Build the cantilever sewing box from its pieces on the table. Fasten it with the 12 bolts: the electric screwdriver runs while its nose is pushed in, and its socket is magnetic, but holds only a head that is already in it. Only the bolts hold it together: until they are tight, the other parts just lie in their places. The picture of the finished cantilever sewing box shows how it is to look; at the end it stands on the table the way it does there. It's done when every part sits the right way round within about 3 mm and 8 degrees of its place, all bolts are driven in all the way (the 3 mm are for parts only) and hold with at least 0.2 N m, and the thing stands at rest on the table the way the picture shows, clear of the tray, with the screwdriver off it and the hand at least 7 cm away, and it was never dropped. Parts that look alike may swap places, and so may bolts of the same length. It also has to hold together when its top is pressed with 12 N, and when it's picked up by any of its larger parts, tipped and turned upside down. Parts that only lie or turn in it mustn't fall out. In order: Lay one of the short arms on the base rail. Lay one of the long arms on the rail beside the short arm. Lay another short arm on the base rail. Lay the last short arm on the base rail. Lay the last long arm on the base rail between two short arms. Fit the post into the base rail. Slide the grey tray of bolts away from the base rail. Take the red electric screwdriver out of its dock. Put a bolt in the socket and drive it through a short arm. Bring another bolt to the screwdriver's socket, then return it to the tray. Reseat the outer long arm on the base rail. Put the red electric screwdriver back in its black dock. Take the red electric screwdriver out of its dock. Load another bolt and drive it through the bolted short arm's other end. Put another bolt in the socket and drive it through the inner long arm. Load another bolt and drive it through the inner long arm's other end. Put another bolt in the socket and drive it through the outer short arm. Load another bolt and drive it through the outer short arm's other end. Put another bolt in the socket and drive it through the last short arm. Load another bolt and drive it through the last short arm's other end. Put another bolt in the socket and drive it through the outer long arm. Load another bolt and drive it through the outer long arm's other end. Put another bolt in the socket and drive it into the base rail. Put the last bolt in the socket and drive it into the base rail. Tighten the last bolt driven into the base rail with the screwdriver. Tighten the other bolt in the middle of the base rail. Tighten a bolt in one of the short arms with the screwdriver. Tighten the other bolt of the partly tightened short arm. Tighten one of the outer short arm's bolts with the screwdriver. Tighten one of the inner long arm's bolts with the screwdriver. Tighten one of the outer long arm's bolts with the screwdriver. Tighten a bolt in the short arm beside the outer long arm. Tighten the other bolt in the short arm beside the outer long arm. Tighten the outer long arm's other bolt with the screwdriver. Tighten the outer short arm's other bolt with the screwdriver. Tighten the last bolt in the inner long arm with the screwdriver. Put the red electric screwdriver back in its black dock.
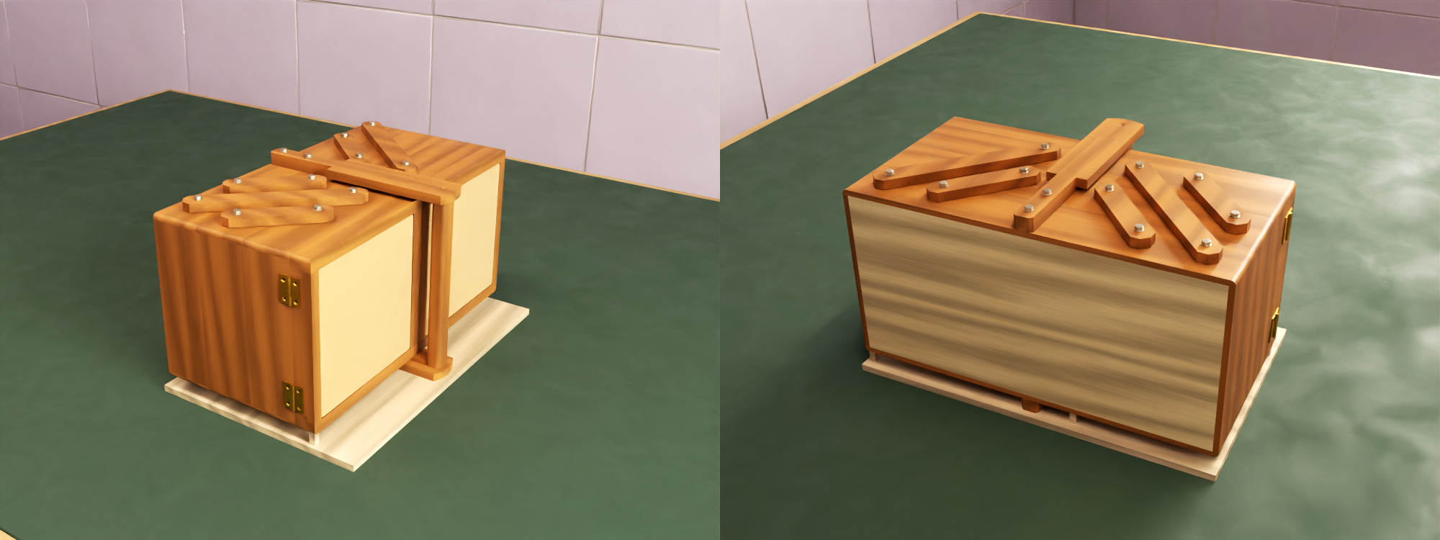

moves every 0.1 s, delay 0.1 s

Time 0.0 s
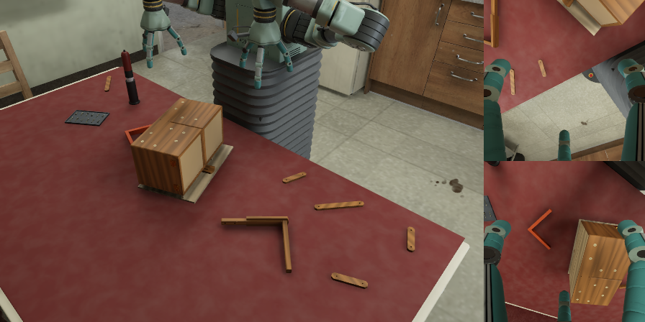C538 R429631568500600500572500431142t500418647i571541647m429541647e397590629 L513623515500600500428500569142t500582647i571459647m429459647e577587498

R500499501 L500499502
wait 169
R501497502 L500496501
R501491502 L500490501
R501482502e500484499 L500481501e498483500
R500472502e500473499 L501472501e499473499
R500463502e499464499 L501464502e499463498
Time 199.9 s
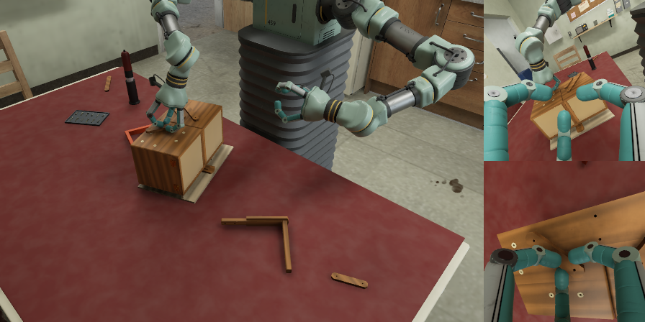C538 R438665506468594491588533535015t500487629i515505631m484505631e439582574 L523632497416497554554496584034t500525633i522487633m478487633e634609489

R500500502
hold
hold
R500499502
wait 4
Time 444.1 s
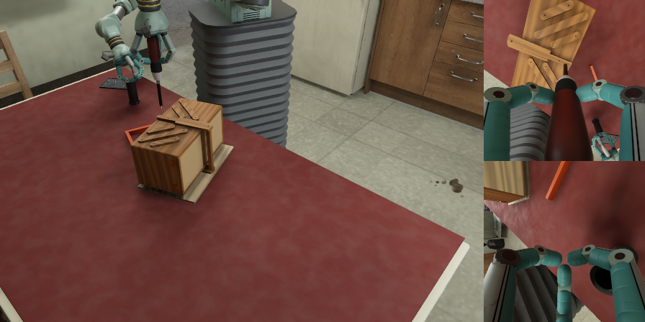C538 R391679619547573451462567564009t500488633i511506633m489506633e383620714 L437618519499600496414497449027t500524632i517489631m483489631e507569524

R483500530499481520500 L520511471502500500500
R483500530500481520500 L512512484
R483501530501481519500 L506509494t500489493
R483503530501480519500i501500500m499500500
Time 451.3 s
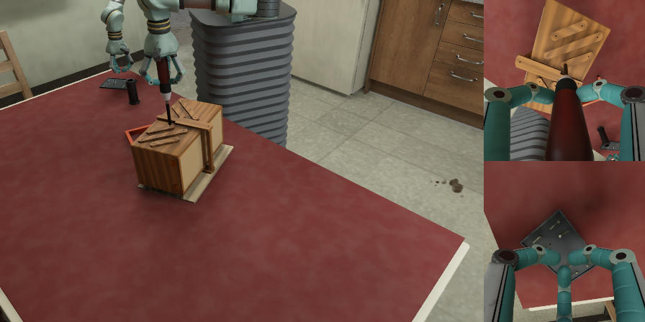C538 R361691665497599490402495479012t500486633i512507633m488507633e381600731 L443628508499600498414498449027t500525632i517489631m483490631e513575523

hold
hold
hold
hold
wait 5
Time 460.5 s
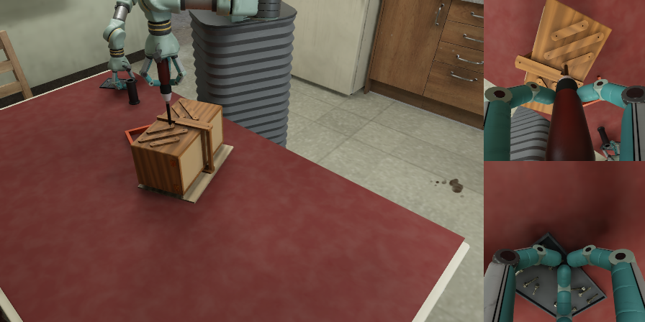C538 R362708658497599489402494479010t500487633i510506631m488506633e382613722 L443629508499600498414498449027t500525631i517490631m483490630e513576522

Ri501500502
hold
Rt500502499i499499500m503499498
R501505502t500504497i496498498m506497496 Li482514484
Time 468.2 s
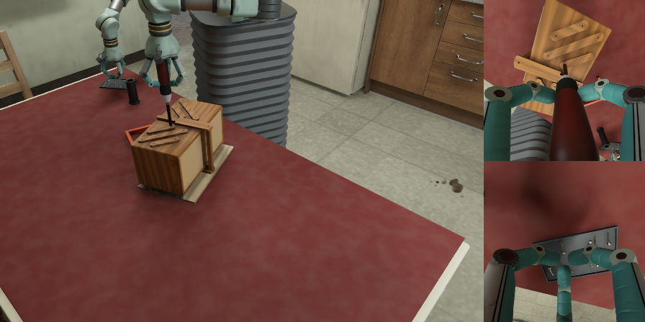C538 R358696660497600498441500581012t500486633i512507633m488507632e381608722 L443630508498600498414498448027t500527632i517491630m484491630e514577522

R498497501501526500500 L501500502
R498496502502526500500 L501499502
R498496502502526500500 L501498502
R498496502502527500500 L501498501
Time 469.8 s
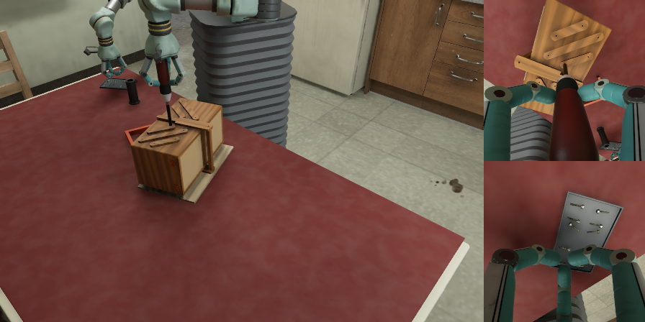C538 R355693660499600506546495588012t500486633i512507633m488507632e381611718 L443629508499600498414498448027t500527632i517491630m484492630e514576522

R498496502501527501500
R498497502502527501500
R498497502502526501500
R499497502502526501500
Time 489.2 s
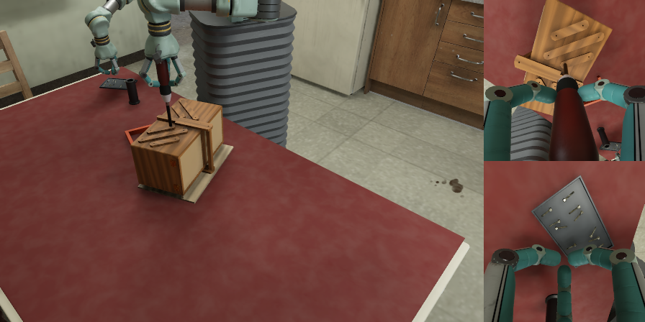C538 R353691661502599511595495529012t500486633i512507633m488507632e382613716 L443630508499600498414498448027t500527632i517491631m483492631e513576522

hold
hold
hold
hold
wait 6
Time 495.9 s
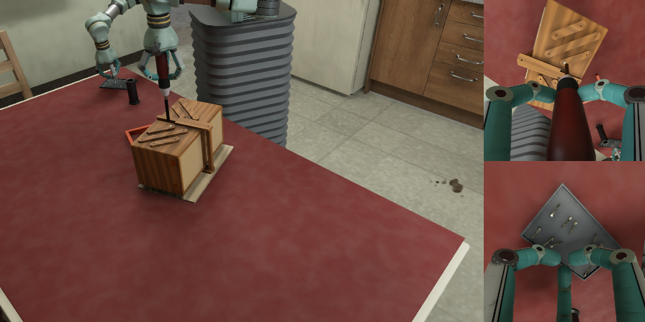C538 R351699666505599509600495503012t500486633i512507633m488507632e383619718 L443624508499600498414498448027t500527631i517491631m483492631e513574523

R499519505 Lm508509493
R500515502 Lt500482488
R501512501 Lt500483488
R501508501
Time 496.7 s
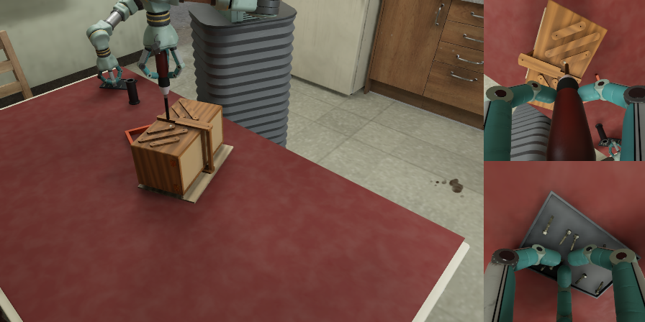C538 R350708668506599509599495490012t500486633i512507633m488507632e385624717 L443623508499600498414498448027t500527631i517491631m483492631e513574523

hold
hold
hold
Li485516485
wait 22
Li484516484
hold
hold
hold
hold
hold
Lm508508494
Lt500483489
hold
hold
Lt500482488
hold
hold
Lt500483489
hold
hold
hold
hold
hold
hold
hold
hold
hold
hold
Lt500482488
Li484516483
hold
Lt500483489
hold
hold
hold
R501501502
R501503502t500501500i499500500m501500500
R501505501
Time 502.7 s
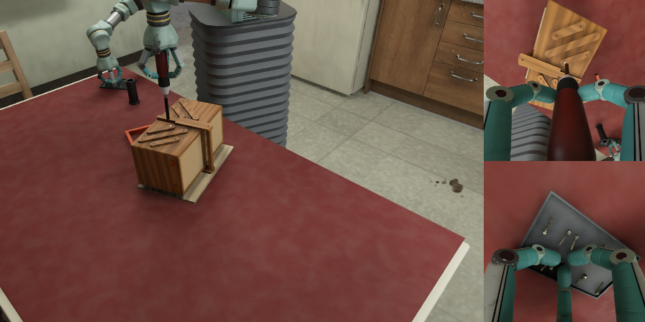C538 R350708668506599509599495490012t500486633i512507633m488507632e385624717 L443623508499600498414498448027t500527631i517491631m483492631e513574523

R501504501
hold
hold
Rt500499501m499499501
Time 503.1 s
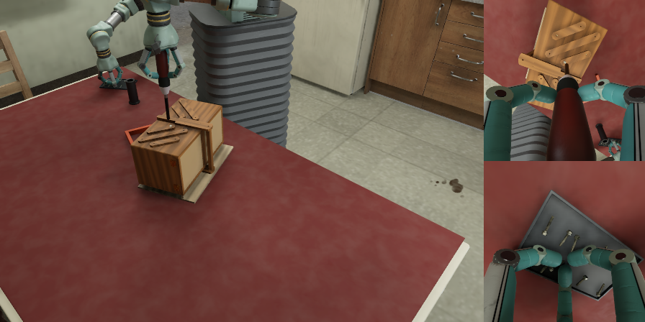C538 R350709668506599508599495490010t500488632i511507633m489507632e385625717 L443623508499600498414498448027t500527631i517491631m483492631e513574523

Rt500500501i499499499m500499500
R501503502t500502499i496497497m503497498
Rt500504497i493496495m506496496
Rt500504498
hold
Rt500500501i499499500m501499500
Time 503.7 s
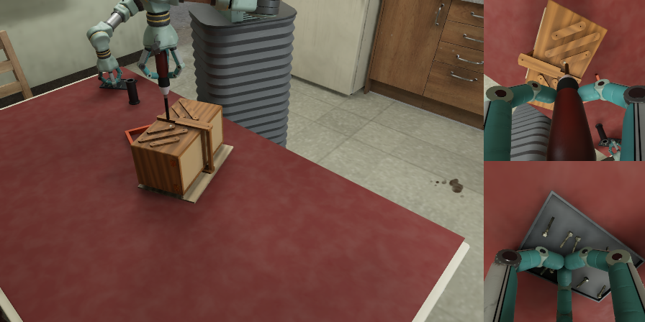C538 R350709668506599508599495490001t500491629i507504629m493504629e385625716 L443623508499600498414498448027t500527631i517491631m483492631e513574523

R502501502m500500501
hold
Rt500500501m501500500
R502502502
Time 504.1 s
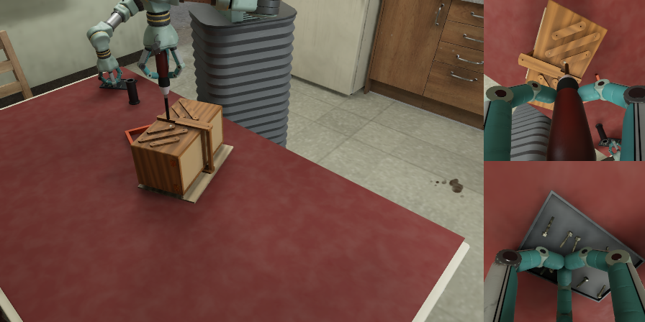C538 R350709668506599508599495490001t500491629i507504630m493504629e385625716 L443623508499600498414498448027t500527631i517491631m483492631e513574523

hold
hold
hold
hold
hold
hold
Li484516482
hold
hold
hold
hold
hold
hold
hold
hold
hold
hold
hold
hold
hold
Li483516482
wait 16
Lt500483490
hold
hold
Lt500482489
Lm508507494
hold
hold
hold
Li483517481
hold
Lt500483489
hold
hold
hold
hold
hold
hold
hold
hold
R502500502
R502496502
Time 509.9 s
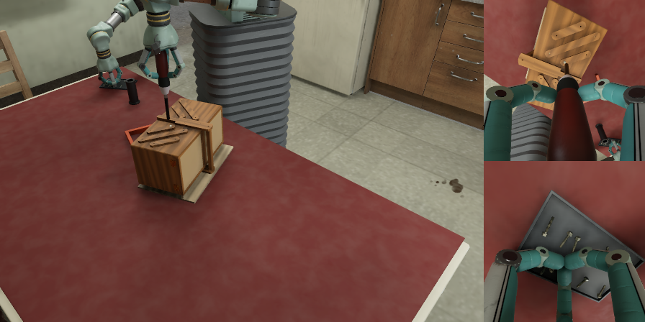C538 R350709668506599508599495490001t500491629i507504630m493504629e385625717 L443623508499600498414498448027t500527632i517492631m483492631e513574523

R502491501
R502485501m501499500
R502480501
R502479502t500501500i498499499
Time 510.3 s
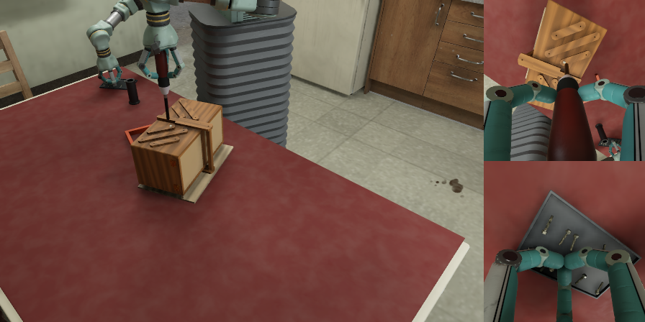C538 R350706668506599509599495490001t500491630i507504630m493504630e385623718 L443623508499600498414498448027t500527632i517492631m483492631e513574523

R502481503
R501486502
Rm502499499
Rt500501500
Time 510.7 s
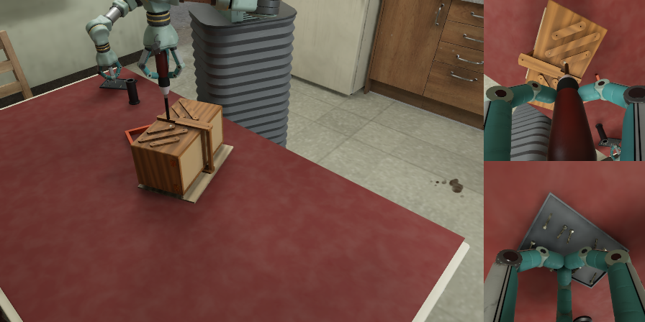C538 R351702668506599509599495490001t500491631i507504631m493504630e384621719 L443623508499600498414498448027t500527632i517492631m483492631e513574523

hold
hold
Rt500502500
hold
Ri497499499
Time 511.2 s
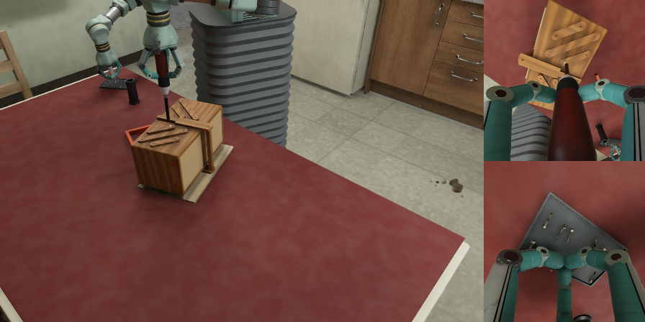C538 R351702668506599509599495490000t500491631i507504631m493504630e384621719 L443623508499600498414498448027t500527632i517492631m483492631e513574523

hold
hold
Rt500502499i497498498m503498499
hold
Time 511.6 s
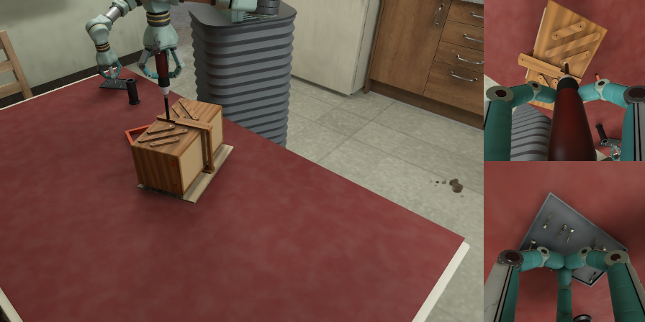C538 R351702668506599509599495490000t500492631i507504631m493504631e384621719 L443623508499600498414498448027t500527632i517492631m483492631e513574523

hold
hold
Rt500501499i498499499m501499499
Rt500501500m501499500
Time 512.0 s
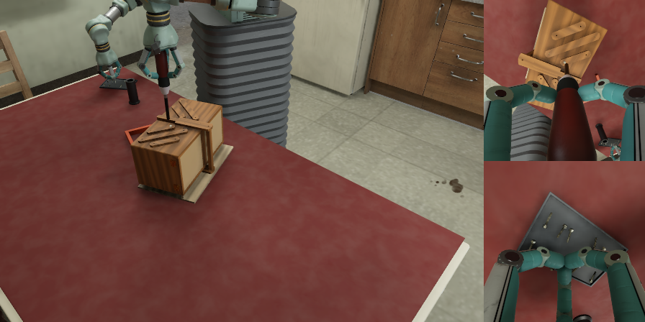C538 R351702668506599509599495490000t500492631i507504631m493504631e384621719 L443623508499600498414498448027t500527632i517492631m483492631e513574523

Ri499500500m500499500
Lt500483490
hold
Rm500500501
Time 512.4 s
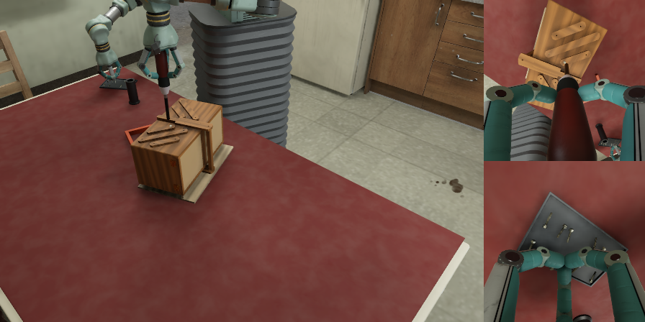C538 R351702668506599509599495490000t500492632i507504632m493504632e384621719 L443623508499600498414498448027t500527632i517492631m483492631e513574523

hold
Rt500500501 Lt500482489
R501494501 L497495508499500500500
R502486501t500499500i501500500 L490493518498500500500
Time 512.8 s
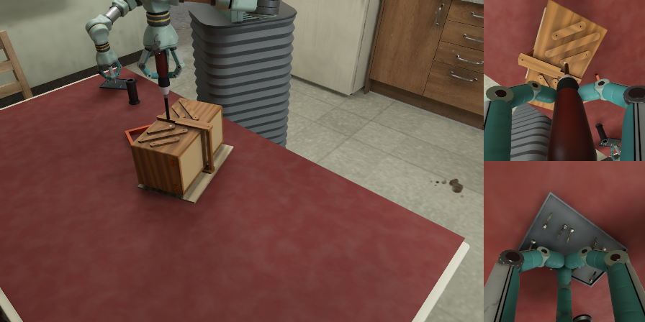C538 R351702668506599509599495490001t500492632i507504632m492504633e384621719 L443623508499600498414498448027t500527632i517492631m483492631e513574523

R506479497497497499500 L480492532497500501500t500483490
R511475490494493496500 L471494545496500501500
R518476482491488493500 L465496555495500502500
R522479475488483490500 L463499560i483516480
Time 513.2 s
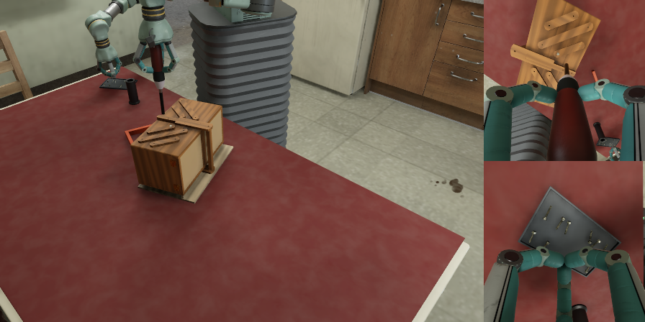C538 R352697666507600506600493494002t500491632i508504632m492504633e383618721 L437622517498600495414496448027t500527632i517492631m483492631e510572523

R525481471487481490500 L464502563497500502500t500482489
R526482469485480489500 L465505565498500501500
R527483468484480490500 L467508566e453493509
R527483468483480490500 L469509568499500501500t500483490
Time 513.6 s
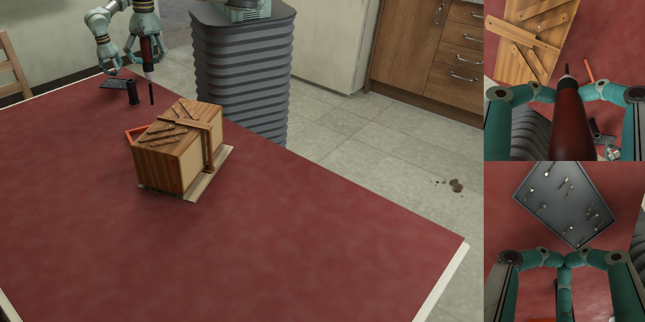C538 R359691657517598495598484514002t500491632i508504632m492504633e383617720 L426623535497600492415493449027t500527632i517492631m483492631e499570524

R528483467482481491500 L471509569500500501500
R529482467481481491500 L474509571501500501500
R530481466481482491500 L477508571502500501500m509507494
R531482465480483492500e504514490 L479508571503501501500
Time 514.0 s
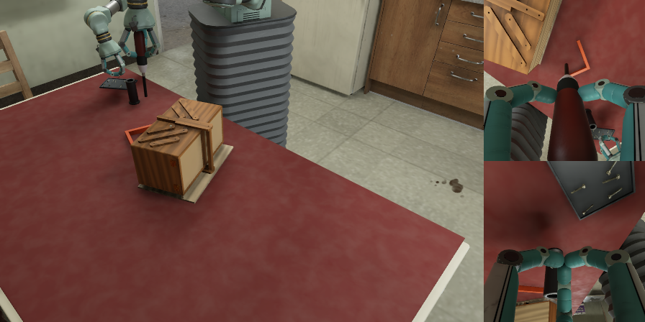C538 R369686645530593480589479540002t500491632i508504632m492504633e383619718 L417627557496600491415492448027t500527632i517492631m483492631e481568529

R531482464479483493500 L482507571503501500500
R531482464478484493500 L484508570504501499500t500482489
R530483464478485494500 L486509568504500499500
R530484464477486494500 L487512564504500499500t500482490
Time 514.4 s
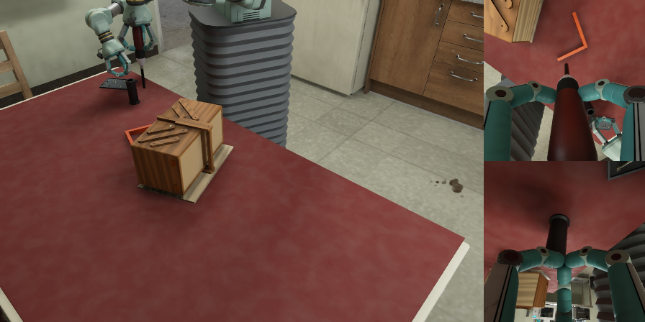C538 R377681635540586469581483556002t500491632i508504632m492504633e384622717 L412630576497600494414494449027t500527632i517492631m483492631e470569534

R530487464476487495500 L490513550504500499500t500483490
R530489464476487495500 L493514533
R530491463475488496500 L497511517
R530490461474490497500
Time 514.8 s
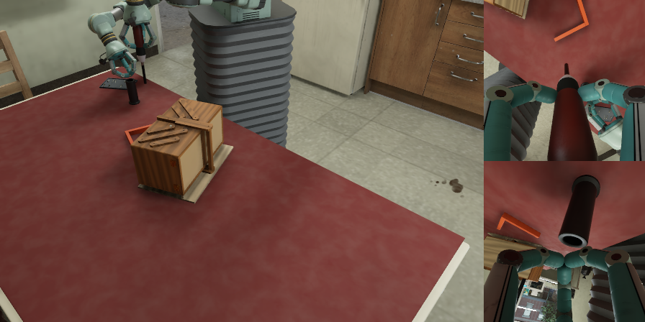C538 R385677623549575456571494570002t500491632i508504632m492504633e386627714 L409634590498600497414497449027t500527632i517492631m483492631e459572540

R530492460474492498500 L501502502
R531495459473493498500
R530500459473494499500
R530506458472495500500
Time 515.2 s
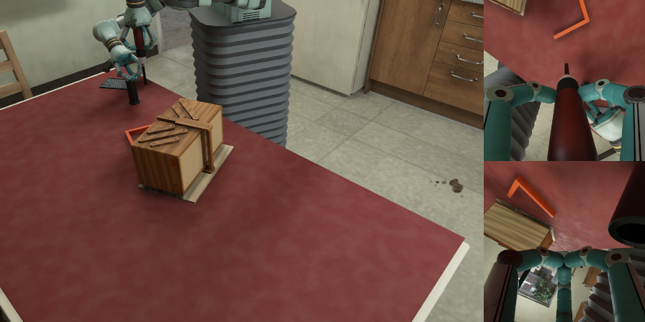C538 R394675610555560443564513576002t500491632i508504632m492504633e390635709 L409636591498600498414497449027t500527632i517492631m483492631e457573541

R529512457472497501500
R529515456472500502500
R527516459475501502500
R524515463478502502500
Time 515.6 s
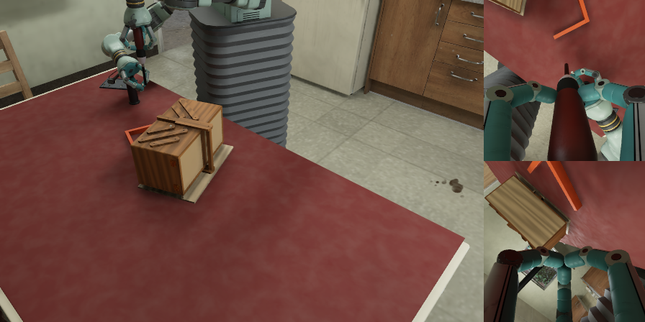C538 R402678597557543430561534571002t500491632i508504632m492504633e397646703 L409636591498600498414497449027t500527632i517492631m483492631e457573541

R518511473484502502500
R511506484490502501500
hold
hold
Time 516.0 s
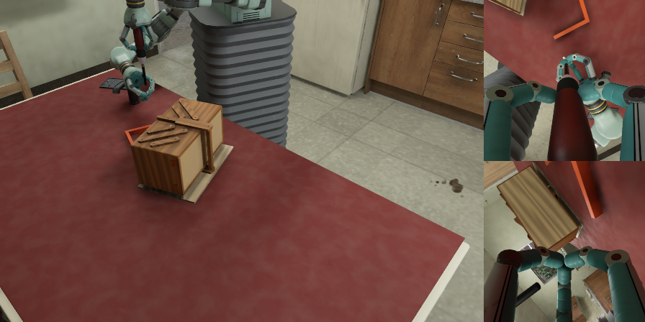C538 R407682588555532423561547564002t500491632i508504632m492504633e405654697 L409636591498600498414497449027t500527632i517492631m483492631e457573541

hold
hold
hold
hold
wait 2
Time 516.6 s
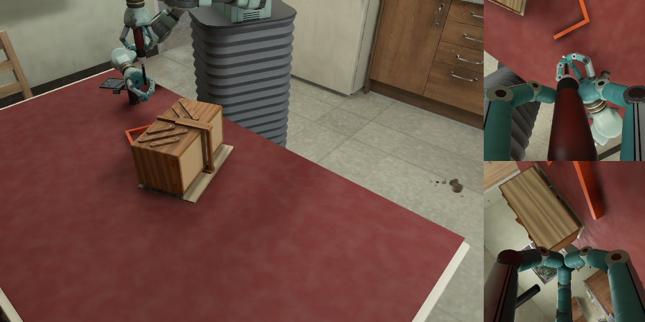C538 R407682588555531422562547563002t500491632i508504632m492504633e406655697 L409636591498600498414497449027t500527632i517492631m483492631e457573541

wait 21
L502500500500502500500
L503505497500505500500
L504509494500508500500m509506494
L505511492500510500500
L505510493500510500500t500482490
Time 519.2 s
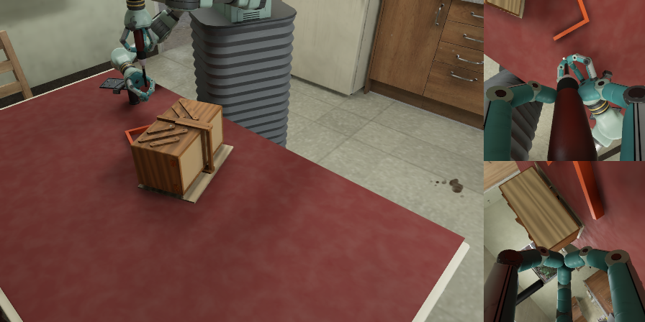C538 R407682588555531422562547563002t500491632i508504632m492504633e406655697 L409638590498600498412498453027t500527632i517492631m483492631e458574540

L504508496
L502506499
L501504501t500483490
L500502501
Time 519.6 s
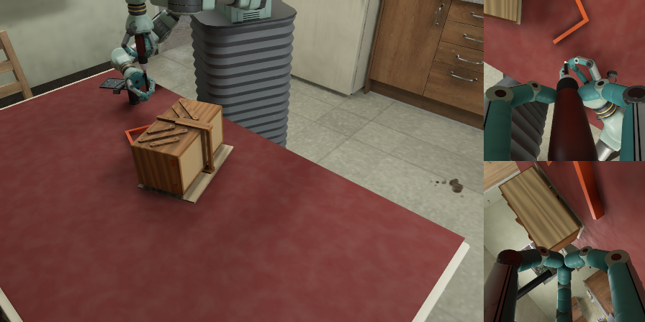C538 R407682588555531422562547563002t500491632i508504632m492504633e406655697 L410641588498600499409498460027t500527632i517492631m483492631e460576538

L501501501
L500500502499489500500
L500499503499468500500
L499499505500448500500
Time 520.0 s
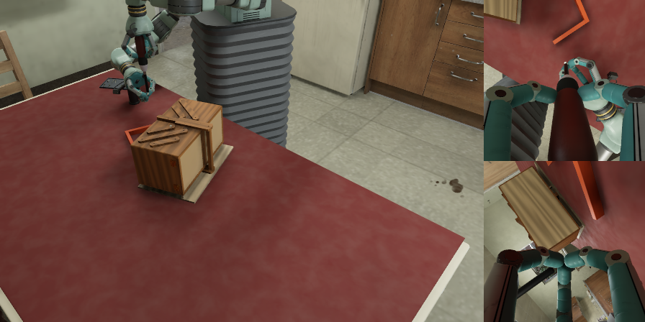C538 R407682588555531422562547563002t500491632i508504632m492504633e406655697 L410642588498600498410498456027t500527632i517492631m483492631e459577538

L498498506500434500500e491509504
L498498505500451500500
L500498502500490500500
L502498500500530500500
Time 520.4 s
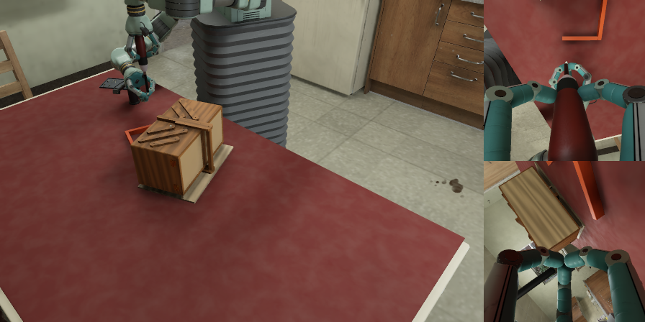C538 R407682588555531422562547563002t500491632i508504632m492504633e406655697 L409642589500600498447498415027t500527632i517492631m483492631e457579539

L504498498500557501500
L504498497500569501500
L503498497500573501500
Rt500501500i499499500 L501497497499574500500
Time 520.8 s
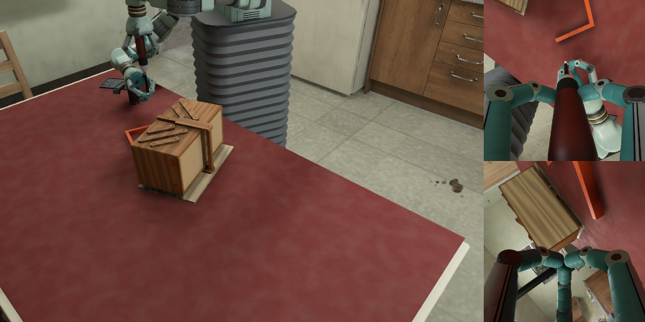C538 R407682588555531422562547563002t500491632i508504632m492504633e406655697 L410642588498600498412498452027t500527632i517492631m483492631e459577538

L500498497499574500500
Ri500501500 L500497498
Ri499500500 L501497501500511500500
L502497503500471500500
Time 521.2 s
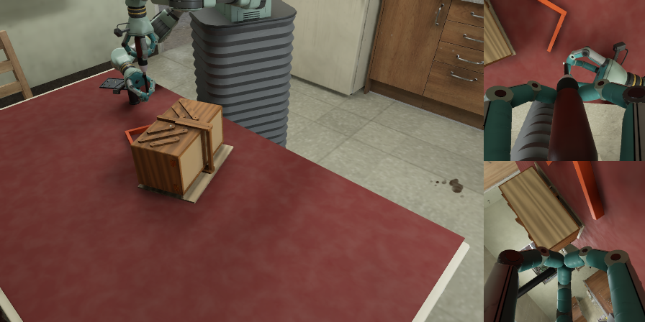C538 R407682588555531422562547563002t500491633i508504632m492504633e406655696 L410642587497600500402498518027t500527632i517492631m483492631e460574538

L502498505500443500500
Ri501500500 L501498506500431500500
Ri499499500 L500498507500427500500
L498498507500426500500
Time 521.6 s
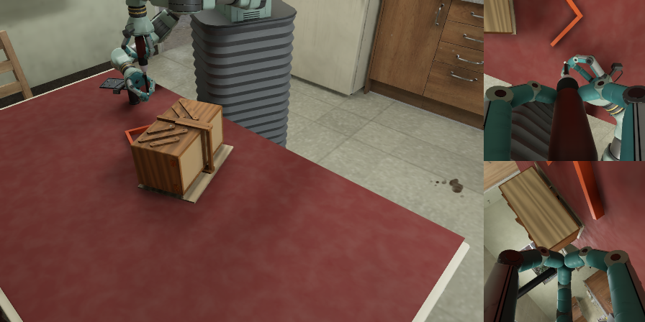C538 R407682588555531422562547563002t500491633i508504633m492504633e406655696 L410642588498600499405498468027t500527632i517492631m483492631e460576538

L497498507500426500500
Ri500500499 L498498505
L501498503499489500500
L502498500499529500500
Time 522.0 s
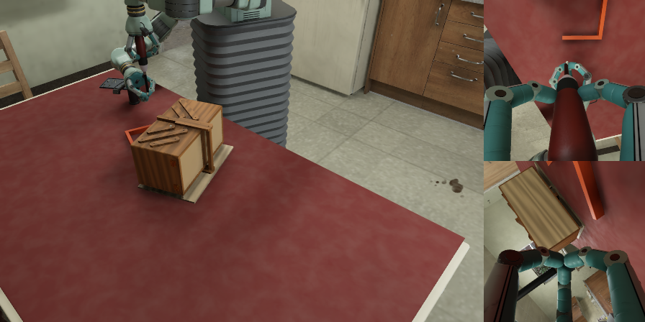C538 R407682588555531422562547563001t500491633i507504633m492504633e406655696 L409642589500600498447498415027t500527632i517492631m483492631e457580539

L503498499499557501500t500483489
Ri499500500 L503497498500557500500
L503496499500541500500
L502495500500522500500
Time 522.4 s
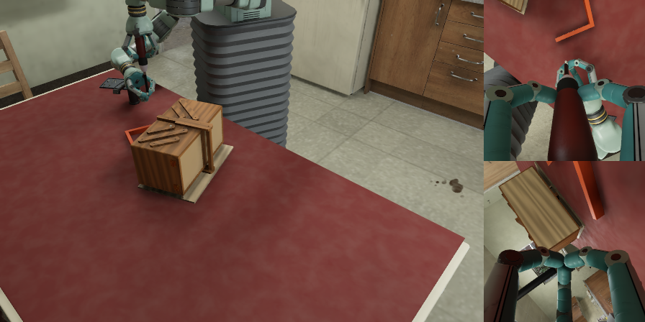C538 R407682588555531422562547563002t500491633i507504632m492504633e406655697 L410642589498600498414498449027t500527632i517492631m483492631e458578539

L501494501
Ri501500500 L501493501
L501491501
L500489502500498500500
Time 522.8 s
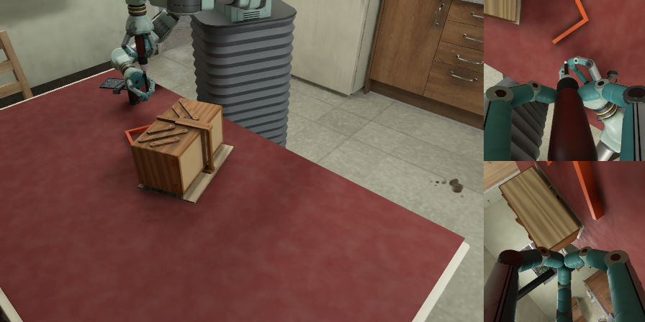C538 R407682588555531422562547563002t500491633i508504633m492504633e406655697 L410641589498600498408498460027t500527632i517492631m483492631e459576539

L500487505500495500500
L499485507500491500500
L498483510500489500500
L498485509500490500500
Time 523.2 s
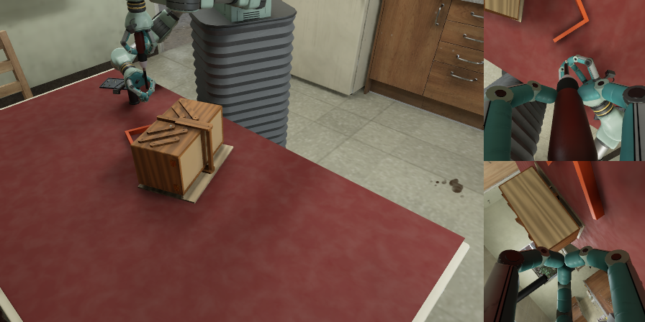C538 R407682588555531422562547563002t500491633i508504633m492504633e406655697 L410638590498600498411498455027t500527632i517492631m483492631e459575539

L499489507
hold
hold
hold
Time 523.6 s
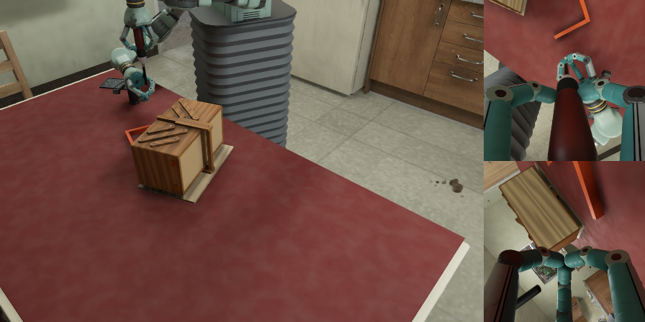C538 R407682588555531422562547563002t500491633i508504633m492504633e406655696 L409636591499600498414498449027t500527632i517492631m483492631e457573541

hold
hold
Li483516481
hold
hold
hold
hold
hold
hold
hold
hold
hold
hold
hold
hold
hold
hold
hold
hold
hold
hold
hold
hold
hold
hold
hold
hold
hold
hold
hold
hold
hold
hold
hold
hold
hold
hold
hold
hold
hold
hold
hold
hold
hold
hold
hold
hold
hold
hold
hold
hold
hold
hold
hold
hold
hold
hold
hold
hold
hold
hold
Lm509507493
hold
hold
hold
hold
hold
hold
hold
hold
hold
hold
hold
hold
hold
hold
hold
hold
hold
hold
hold
hold
hold
hold
hold
hold
hold
hold
hold
hold
hold
hold
hold
hold
hold
hold
hold
hold
hold
hold
hold
hold
hold
hold
hold
hold
hold
hold
hold
hold
hold
hold
hold
hold
hold
hold
hold
hold
hold
hold
hold
Li483516482
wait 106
L501504500
L501510497
L502514494
L502514493
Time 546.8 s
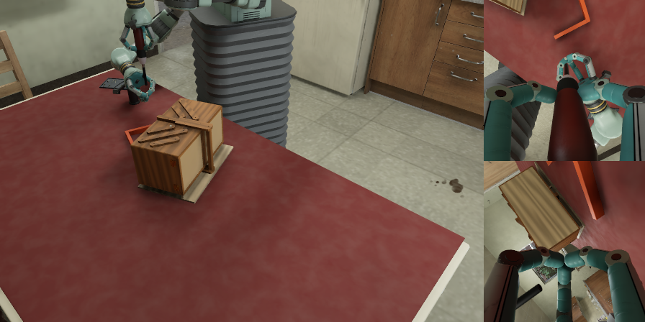C538 R407682588555531422562547563002t500491633i508504633m492504633e406655696 L409637591499600498414498449027t500527632i517492631m483492631e457574540

L501511494
L501508497
L501505499
hold
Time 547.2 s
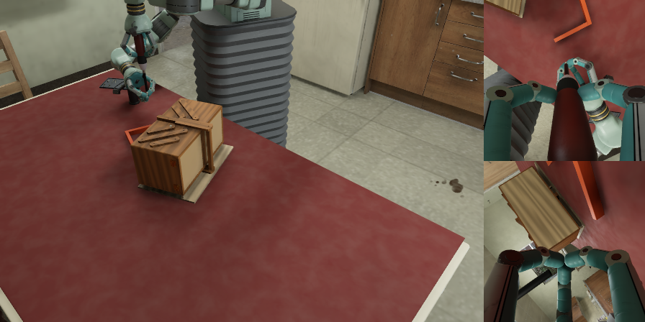C538 R407682588555531422562547563002t500491633i508504633m492504633e406655696 L409641589499600498414498449027t500527632i517492631m483492631e458577539

L501501501
L500500501499498501500e498499502
L500500502499481501500
Ri498499500 L499499504499460501500
